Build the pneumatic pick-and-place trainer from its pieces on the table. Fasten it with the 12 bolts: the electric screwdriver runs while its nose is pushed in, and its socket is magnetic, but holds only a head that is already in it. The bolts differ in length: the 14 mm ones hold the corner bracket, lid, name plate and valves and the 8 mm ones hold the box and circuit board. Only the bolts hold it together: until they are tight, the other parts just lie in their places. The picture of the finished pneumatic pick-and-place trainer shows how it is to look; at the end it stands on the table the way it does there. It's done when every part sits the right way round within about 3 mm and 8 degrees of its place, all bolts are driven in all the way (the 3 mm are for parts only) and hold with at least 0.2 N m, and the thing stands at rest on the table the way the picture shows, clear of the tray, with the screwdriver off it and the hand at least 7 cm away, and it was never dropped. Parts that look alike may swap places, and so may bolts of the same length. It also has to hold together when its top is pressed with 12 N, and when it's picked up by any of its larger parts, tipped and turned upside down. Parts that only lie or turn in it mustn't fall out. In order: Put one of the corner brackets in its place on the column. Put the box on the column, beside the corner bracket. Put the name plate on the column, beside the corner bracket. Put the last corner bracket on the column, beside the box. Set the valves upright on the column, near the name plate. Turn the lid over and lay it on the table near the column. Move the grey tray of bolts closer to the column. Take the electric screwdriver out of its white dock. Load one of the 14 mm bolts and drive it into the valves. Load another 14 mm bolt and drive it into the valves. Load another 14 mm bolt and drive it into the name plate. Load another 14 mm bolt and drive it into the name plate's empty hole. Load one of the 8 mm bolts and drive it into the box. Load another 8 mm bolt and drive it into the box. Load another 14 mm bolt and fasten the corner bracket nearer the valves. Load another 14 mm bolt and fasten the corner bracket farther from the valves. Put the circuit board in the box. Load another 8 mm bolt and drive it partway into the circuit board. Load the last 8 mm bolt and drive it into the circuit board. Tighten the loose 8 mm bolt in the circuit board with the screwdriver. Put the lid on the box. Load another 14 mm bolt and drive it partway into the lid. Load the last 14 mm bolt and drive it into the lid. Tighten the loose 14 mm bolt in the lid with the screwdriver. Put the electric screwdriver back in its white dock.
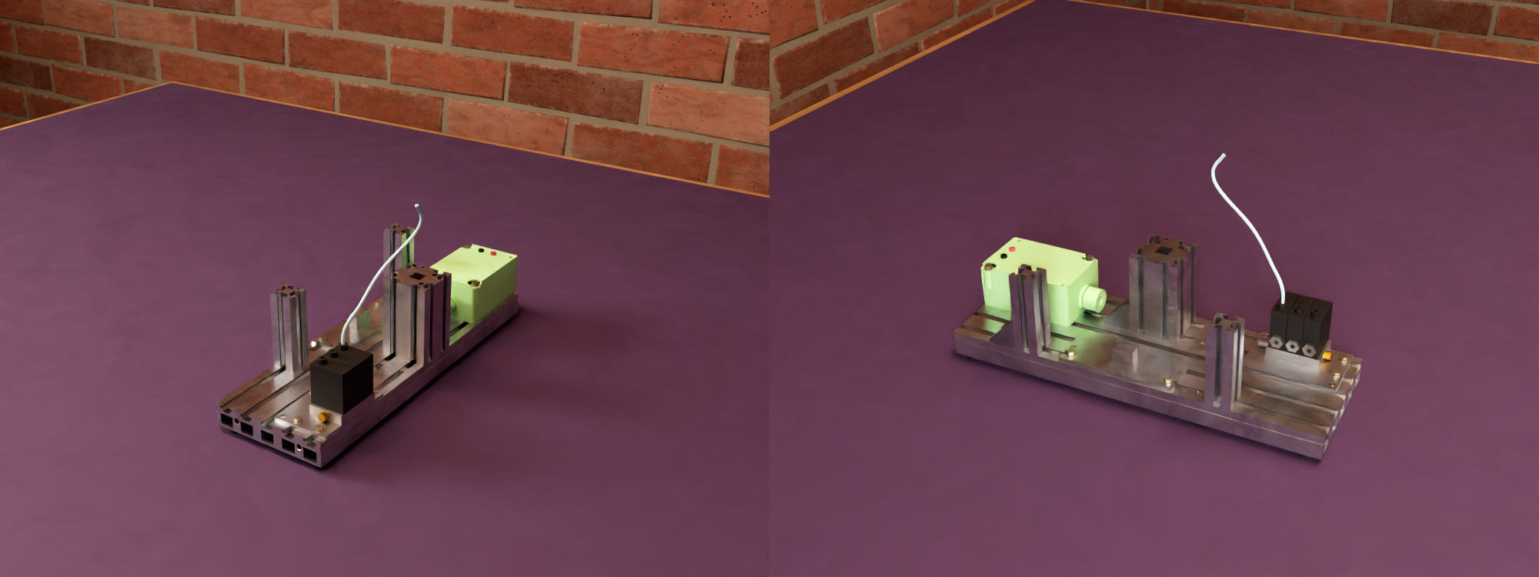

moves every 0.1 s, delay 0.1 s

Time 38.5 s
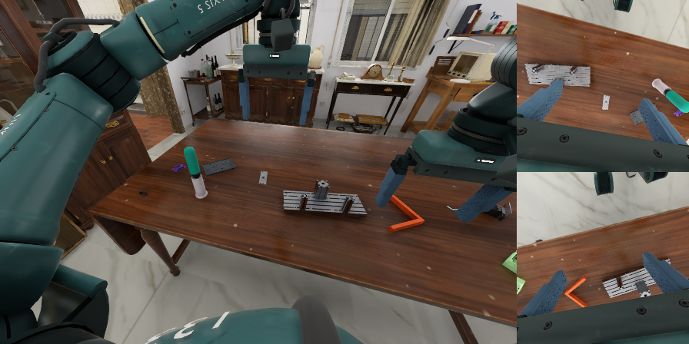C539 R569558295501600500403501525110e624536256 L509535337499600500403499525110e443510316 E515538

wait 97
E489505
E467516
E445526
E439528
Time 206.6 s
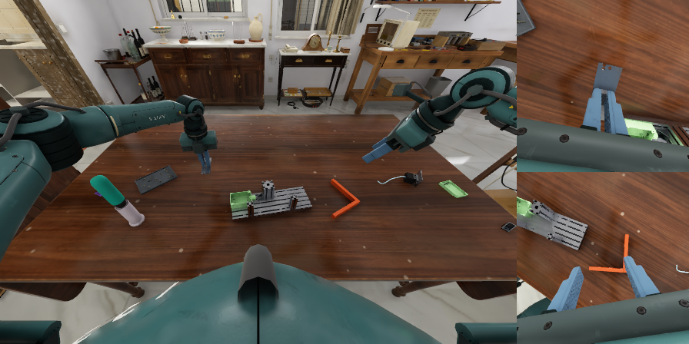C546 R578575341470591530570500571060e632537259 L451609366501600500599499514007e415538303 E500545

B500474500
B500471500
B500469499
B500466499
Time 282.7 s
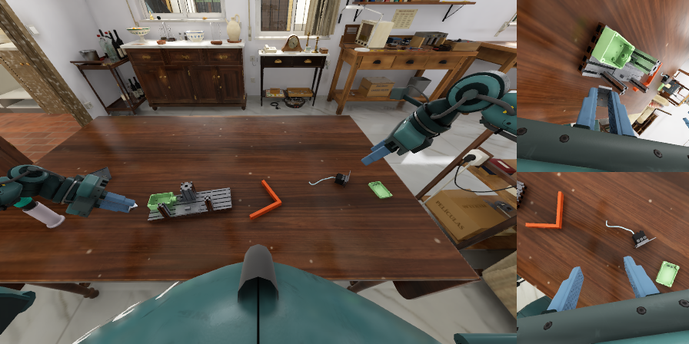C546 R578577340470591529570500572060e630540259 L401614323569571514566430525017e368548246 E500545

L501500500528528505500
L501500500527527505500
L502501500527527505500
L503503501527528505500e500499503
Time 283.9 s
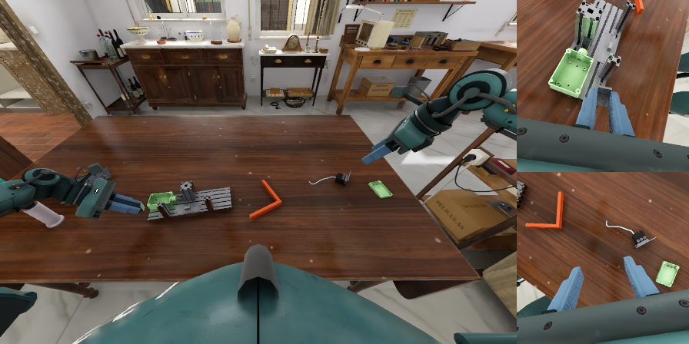C546 R578577340470591529570500572060e630540260 L406618324571570513524494403017e368550248 E500545

L510511502506506502500
L512511501
L512512502501501500500
L511511502
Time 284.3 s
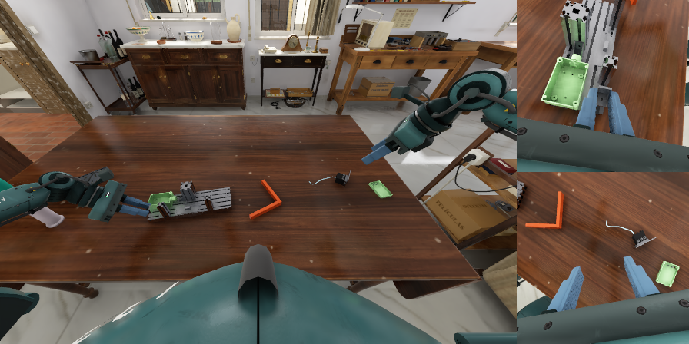C546 R578577340470591529570500572060e630540259 L411623325570570513518500402017e369553249 E500545

L510510502
L508508501
L505506501
L503503501
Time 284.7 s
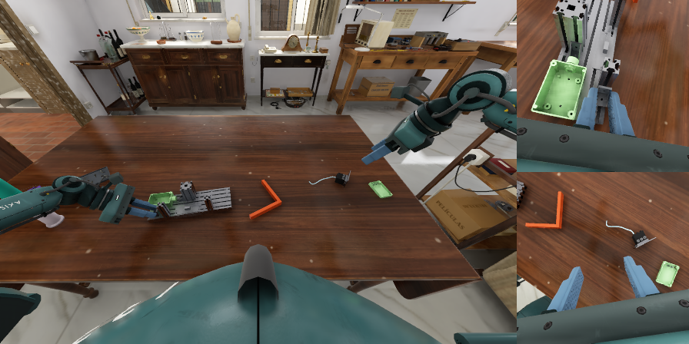C546 R578577340470591529570500572060e630540259 L414627326570570513518500402017e370555251 E500545

hold
L501500500
hold
hold
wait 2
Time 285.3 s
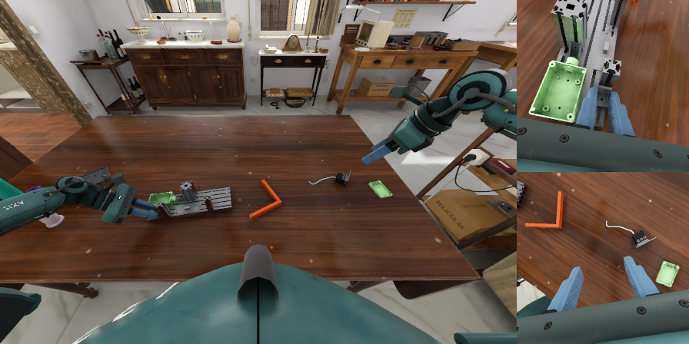C546 R578577340470591529570500572060e630540259 L415627326570570513518500402017e370555251 E500545

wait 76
L501501500
L502503500
L502505500
L502505500
L501504500
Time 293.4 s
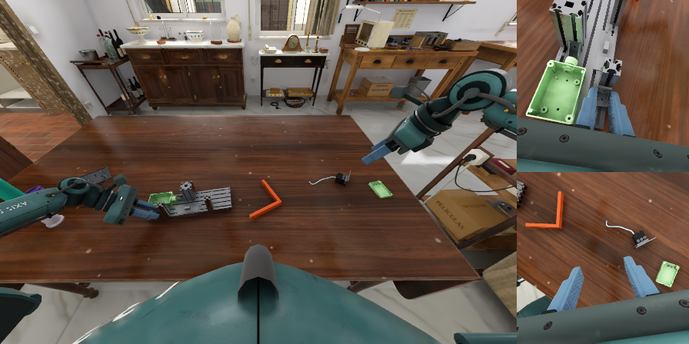C546 R578577340470591529570500572060e630540259 L415628326570570513518500402017e370556251 E500545

L500503500
L500503500
hold
L501502500
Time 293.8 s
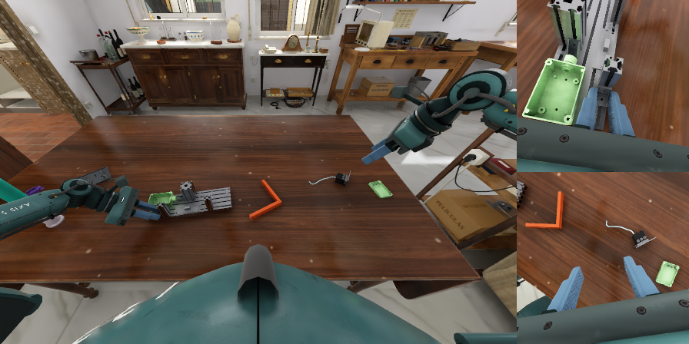C546 R578577340470591529570500572060e630540259 L416630326570570513518500402017e371557252 E500545

hold
L501501500
L501501500
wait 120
L501502500500500500514
L501502500500500500509
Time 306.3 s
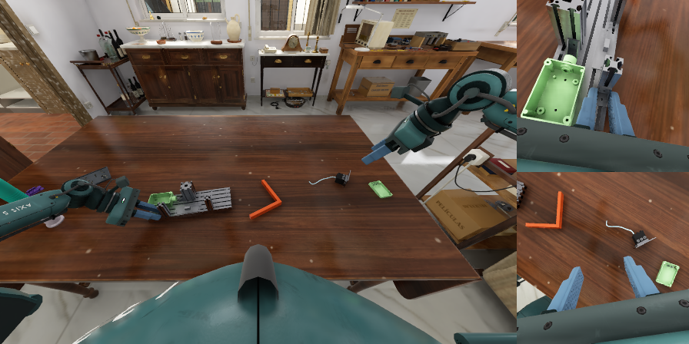C546 R578577340470591529570500572060e630540260 L416630326570570513518500402017e371557252 E500545

hold
L500500501
R500501501
R502505504500499500500 L499499500
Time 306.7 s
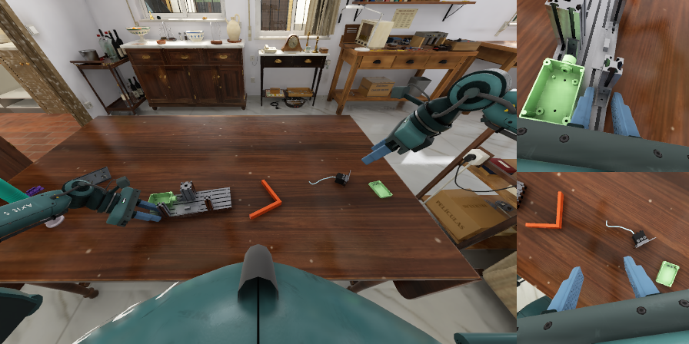C546 R578577341470591529570500572060e630540260 L416630326570570513518500402026e371557252 E500545

R504511508499498499503 L497497499
R507518513498497499500 L493493499
R510525518498495498494e494503514 L490490498
R513531523498494497500 L486486498
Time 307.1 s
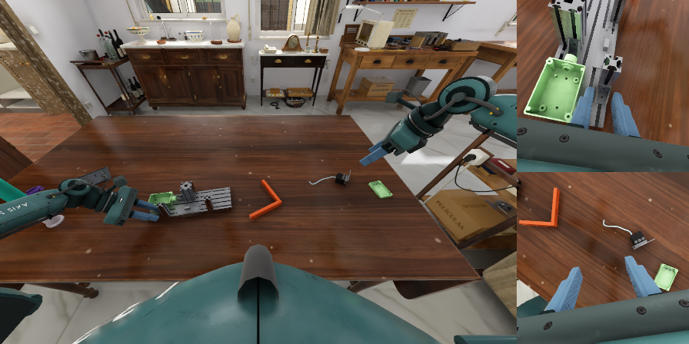C546 R581584346470592525566501575061e629542263 L414628325570570513518500402026e370555251 E500545

R514534526498493497492 L485484497
R514537527498493497500 L483482497
R514536526498493497500 L484482497500499500503
R515536526498493496500 L486480498499498501500
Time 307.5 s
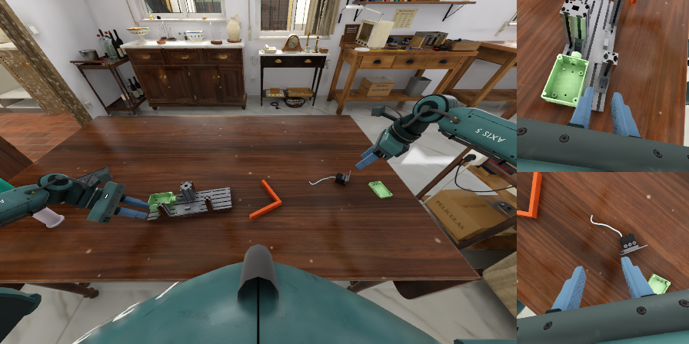C546 R587598357471594519558501581053e623546273 L407621324570570513519500402028e368551247 E500545

R515536526498493496500 L491478501499496502507
R512536526498493497500 L498473506498493504500
R508534522499494498503 L506469510497489505511
R505531517499496498500 L513465514496486507500
